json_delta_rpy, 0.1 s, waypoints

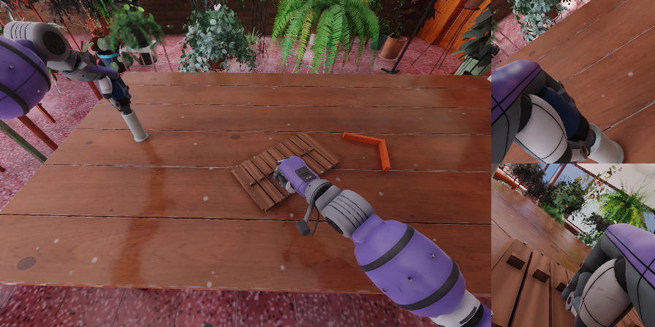R 521 32 27, 39 38 -84, 59 59 54, 0, tips 21 44 81, 18 47 124, 6 44 74, -10 40 66. L 570 542 141, -4 -8 -100, -96 -26 6, 27, tips 16 -27 124, 21 -70 125, 4 -68 124, -12 -68 122. Base. Head 17 50. Camera 179 23 482, 61 19 -77, 29 -96 0

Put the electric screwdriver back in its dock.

{"right": {"position": {"x": -0.3, "y": -0.3, "z": -0.3}, "rotation": {"roll": -0.1, "pitch": 0.2, "yaw": -0.4}, "thumb": {"thumb_x": 0.0, "thumb_y": 0.1, "thumb_z": 0.1}, "index": {"index_x": 0.0, "index_y": 0.0, "index_z": 0.2}, "middle": {"middle_x": 0.0, "middle_y": 0.0, "middle_z": 0.1}, "ring": {"ring_x": 0.0, "ring_y": 0.3, "ring_z": 0.1}}, "left": {"position": {"x": -0.3, "y": 1.0, "z": 0.0}, "rotation": {"roll": 0.5, "pitch": -0.3, "yaw": 0.1}, "grip": 0.15, "thumb": {"thumb_x": 0.0, "thumb_y": -0.4, "thumb_z": 0.0}, "index": {"index_x": 0.1, "index_y": 0.0, "index_z": 0.0}}, "base": {"forward": 0.0, "left": -0.2, "turn_left": 0.0}, "head": {"pan": -0.9, "tilt": 0.0}}
